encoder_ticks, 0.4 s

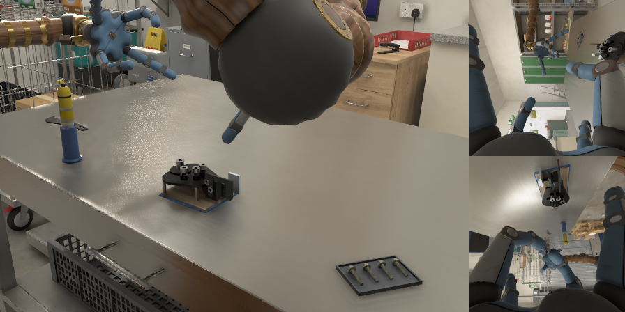R joints 78 45 -94 106 86 -74 -103, 587 -171 248, 5 73 -68, -61 56 56, 14, tips 0 -16 163, 134 0 167, 0 17 163, -133 0 168. L joints 70 29 -78 82 119 -85 -46, 611 143 300, 0 -100 0, -71 0 -71, 98, tips 0 66 179, 146 0 157, 0 -52 179, -140 0 163. Torso joints 513. Base. Camera -150 -767 488, 71 59 -37, 64 -77 1
2931,2556,977,3257,3026,1204,881,14,0,-16,163,134,0,167,0,17,163,-133,0,168,2848,2383,1163,2982,3399,1082,1524,98,0,66,179,146,0,157,0,-52,179,-140,0,163,513,0,0,2048

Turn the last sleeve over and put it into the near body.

2907,2462,1016,3197,3148,1233,754,10,0,-14,162,134,0,167,0,16,162,-139,0,163,2847,2382,1163,2984,3398,1084,1525,60,0,45,179,146,0,158,0,-31,179,-146,0,157,513,0,0,2048
